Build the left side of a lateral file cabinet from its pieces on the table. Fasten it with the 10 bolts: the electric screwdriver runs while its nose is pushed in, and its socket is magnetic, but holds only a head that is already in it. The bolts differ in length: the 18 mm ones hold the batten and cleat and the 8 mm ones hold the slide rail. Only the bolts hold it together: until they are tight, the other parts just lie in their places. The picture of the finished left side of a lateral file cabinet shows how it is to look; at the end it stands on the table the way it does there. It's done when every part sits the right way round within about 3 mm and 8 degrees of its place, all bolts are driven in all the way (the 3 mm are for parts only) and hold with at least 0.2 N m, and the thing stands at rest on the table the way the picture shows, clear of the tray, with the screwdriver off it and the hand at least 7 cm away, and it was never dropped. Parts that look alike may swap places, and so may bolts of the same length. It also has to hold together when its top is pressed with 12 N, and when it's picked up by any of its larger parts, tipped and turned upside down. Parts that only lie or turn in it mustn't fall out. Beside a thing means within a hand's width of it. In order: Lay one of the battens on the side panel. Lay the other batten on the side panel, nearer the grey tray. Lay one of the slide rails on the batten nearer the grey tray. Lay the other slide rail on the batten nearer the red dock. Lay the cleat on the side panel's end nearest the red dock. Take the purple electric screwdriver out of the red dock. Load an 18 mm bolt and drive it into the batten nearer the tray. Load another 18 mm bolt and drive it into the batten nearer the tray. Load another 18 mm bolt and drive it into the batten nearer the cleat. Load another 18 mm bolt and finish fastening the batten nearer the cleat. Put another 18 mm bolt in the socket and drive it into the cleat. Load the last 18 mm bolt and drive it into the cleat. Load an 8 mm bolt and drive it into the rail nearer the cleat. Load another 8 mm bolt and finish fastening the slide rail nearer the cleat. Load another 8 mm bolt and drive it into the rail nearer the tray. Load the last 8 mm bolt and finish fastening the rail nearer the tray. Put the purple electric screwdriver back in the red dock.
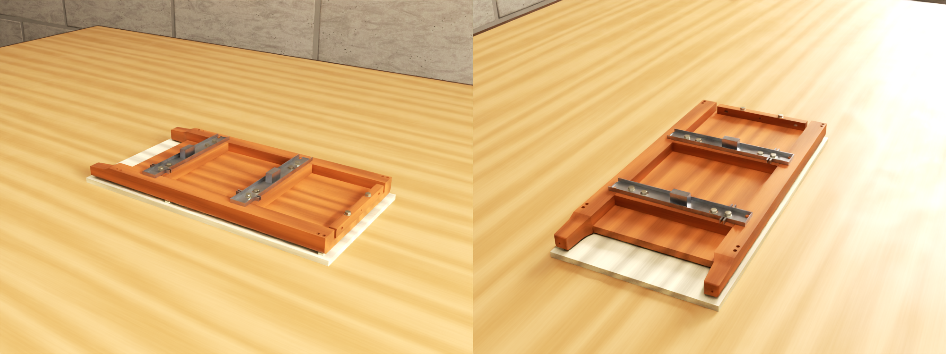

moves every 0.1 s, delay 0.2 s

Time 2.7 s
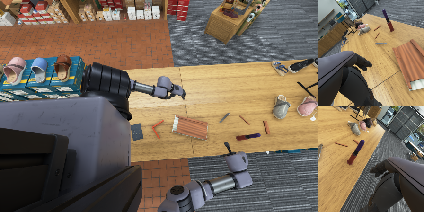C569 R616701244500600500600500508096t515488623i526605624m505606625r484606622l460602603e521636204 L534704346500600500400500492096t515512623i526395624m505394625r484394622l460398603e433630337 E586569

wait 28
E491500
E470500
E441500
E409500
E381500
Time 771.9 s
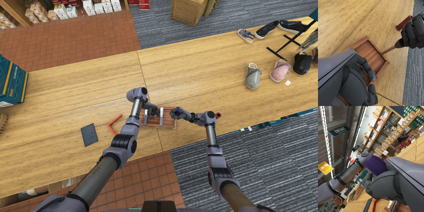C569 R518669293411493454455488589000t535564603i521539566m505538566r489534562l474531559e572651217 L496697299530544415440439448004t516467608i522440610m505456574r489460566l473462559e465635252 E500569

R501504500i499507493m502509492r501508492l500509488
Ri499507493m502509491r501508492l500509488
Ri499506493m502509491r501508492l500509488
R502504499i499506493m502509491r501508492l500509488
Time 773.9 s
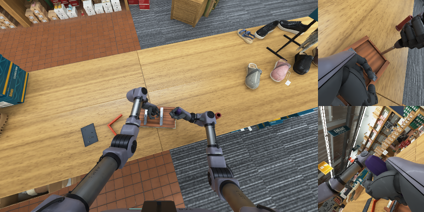C569 R518670293411494454455488589000t535564603i521539566m505538566r489534562l474531559e571651217 L496697299530544415440439448004t516467608i522440610m505456574r489460566l473462559e465635252 E500569

Ri499507493m502509491r501508492l500509488
Ri499507493m502509491r501508492l500509488
Ri499507493m502509492r501508492l500509488
Ri499507493m502509492r501508492l500509488
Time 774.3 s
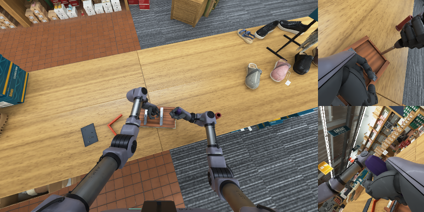C569 R518670293411494454455488589000t535564603i521539566m505538566r489534562l474531559e571651217 L496697299530544415440439448004t516467608i522440610m505456574r489460566l473462559e465635252 E500569

Ri499507493m502509492r501508492l500509488
Ri499507493m502509491r501508492l500509488
Ri499507493m502509491r501508492l500509488
Ri499507493m502509491r501508492l500509488
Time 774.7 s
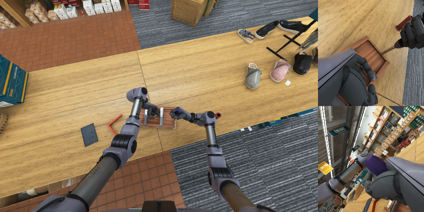C569 R518670293411494454455488589000t535564603i521539566m505538566r489534562l474531559e572651217 L496697299530544415440439448004t516467608i522440610m505456574r489460566l473462559e465635252 E500569

Ri499507493m502509492r501508492l500509488
Ri499507493m502509492r501508492l500509488
Ri499507493m502509492r501508492l500509488
Ri499507493m502509491r501508492l500509488
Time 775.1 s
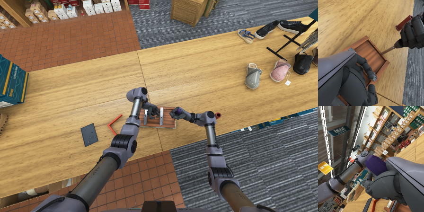C569 R518670293411494454455488589000t535564603i521539566m505538566r489534562l474531559e572651217 L496697299530544415440439448004t516467608i522440610m505456574r489460566l473462559e465635252 E500569

Ri499507493m502509491r501508491l500509488
Ri499507493m502509491r501508491l500509488
Ri499507493m502509491r501508492l500509488
Ri499507493m502509492r501508492l500509488
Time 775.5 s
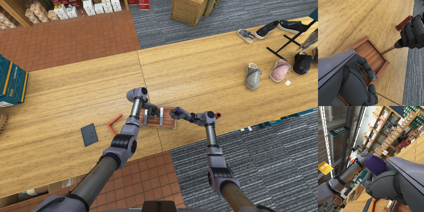C569 R518670293411494454455488589000t535564603i521539566m505538566r489534562l474531559e571651218 L496697299530544415440439448004t516467608i522440610m505456574r489460566l473462559e465635252 E500569

Ri499507493m502509492r501508492l500509488
Ri499507493m502509492r501508492l500509488
Ri499507493m502509491r501508492l500509488
Ri499507493m502509491r501508492l500509488
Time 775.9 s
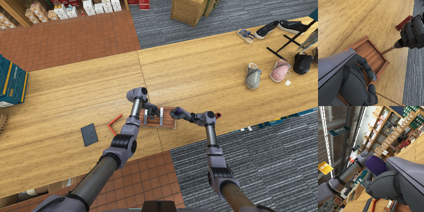C569 R518670293411494454455488589000t535564603i521539566m505538566r489534562l474531559e572651217 L496697299530544415440439448004t516467608i522440610m505456574r489460566l473462559e465635252 E500569

Ri499507493m502509491r501508492l500509488
Ri499507493m502509491r501508492l500509488
Ri499507493m502509492r501508492l500510488
Ri499507493m502509492r501508492l500510488
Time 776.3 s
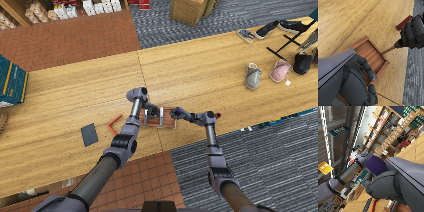C569 R518670293411494454455488589000t535564603i521539566m505538566r489534562l474531559e571651218 L496697299530544415440439448004t516467608i522440610m505456574r489460566l473462559e465635252 E500569

Ri499507493m502509492r501508492l500510488
Ri499507493m502509491r501508492l500509488
Ri499507493m502509491r501508492l500509488
Ri499507493m502509491r501508492l500509488
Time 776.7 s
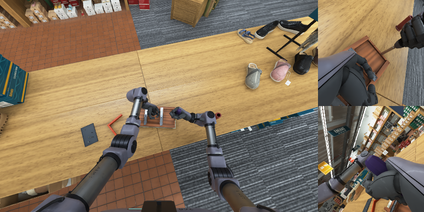C569 R518670293411494454455488589000t535564603i521539566m505538566r489534562l474531559e571651218 L496697299530544415440439448004t516467608i522440610m505456574r489460566l473462559e465635252 E500569

Ri499507493m502509491r501508492l500509488
Ri499507493m502509491r501508492l500509488
Ri499507493m502509492r501508491l500509488
Ri499507493m502509492r501508491l500509488
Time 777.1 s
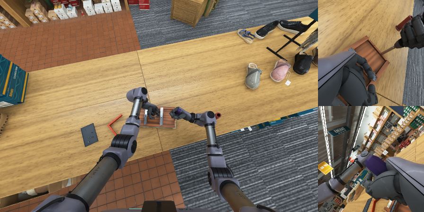C569 R518670293411494454455488589000t535564603i521539566m505538566r489534562l474531559e572651217 L496697299530544415440439448004t516467608i522440610m505456574r489460566l473462559e465635252 E500569

Ri499507493m502509492r501508492l500509488
Ri499507493m502509491r501508492l500509488
Ri499507493m502509491r501508492l500509488 L499500500t500499500i500501500
R501502500i499507493m502509491r501508492l500509488 L491497497t500498500
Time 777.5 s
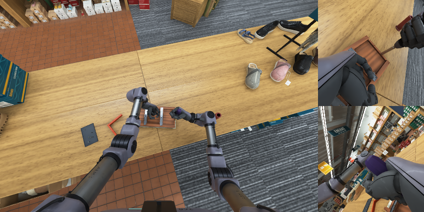C569 R518670293411494454455488589000t535564603i521539566m505538566r489534562l474531559e572651217 L496697299530544415440439448004t516467608i522440610m505456574r489460566l473462559e465635252 E500569

R502499500i499507493m502509491r501508492l500509488 L481494492t501496498i500504498m500500499r500500499l500500499
R505498496502500503500i499507493m502509492r501508492l500509488 L470494484504502497500t501494498i500506497m500500497r500500497l500500497
R509499492505500506500i499507493m502509492r501508492l500509488 L462494477509504494500t501494498
R512500489507500508500i499507493m502509492r501508492l500509488 L457495474511505494500t500496499i500504499m500500497r500500497
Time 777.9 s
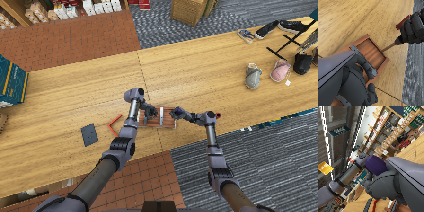C568 R515668299411493454455488589000t535564603i521539566m505538566r489534562l474531559e569650223 L488695303529545416440440447000t516464607i522443608m505456573r489460565l473462559e460636255 E500569

R514501488507500508500i499507493m502509491r501508492l500509488 L455496474512507494500t499504502i500496503m500500503r500500503l500500503
R514502488508500509500i499507493m502509491r501508492l500509488 L455497474513508495500t499505502
R515503488508500509500i499507493m502509491r501508492l500509488 L454498473514509495500t499504502
R515503488507500508500i499506493m502509491r501508492l500510488 L455499472514510496500m500500501
